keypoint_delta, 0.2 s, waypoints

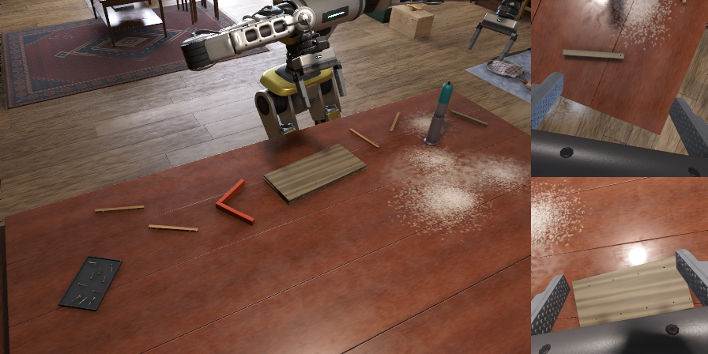R 158 580 1009, 29 82 -49, -87 1 -50, 110. L 791 646 1448, -33 91 -25, -61 0 79, 110. Base. Camera 880, 0 65 76, 100 1 0

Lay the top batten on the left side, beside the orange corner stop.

R522501501500498498499499500 L501501529500499501499499500 B522498418
